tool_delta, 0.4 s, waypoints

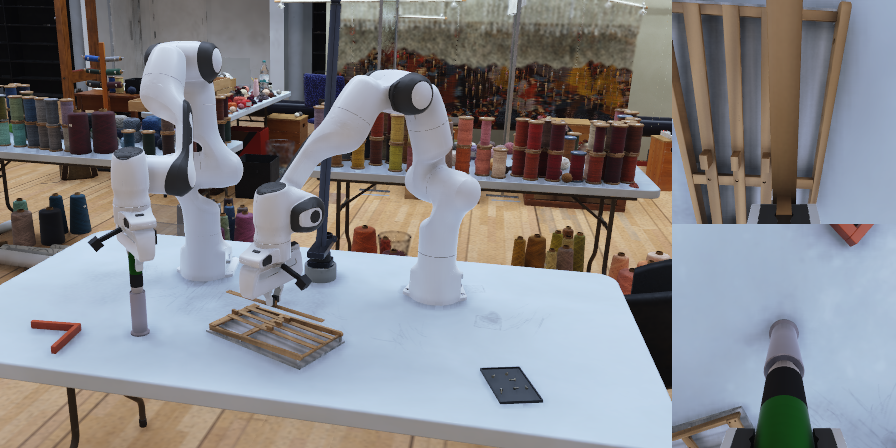R -488 617 1627, 0 100 0, -54 0 84, 32. L -141 682 1567, 1 100 1, -56 1 -83, 7. Camera 808, 1 30 95, 100 -2 0

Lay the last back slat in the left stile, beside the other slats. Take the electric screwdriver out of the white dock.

R500500500500500500468 L471512558499500505494
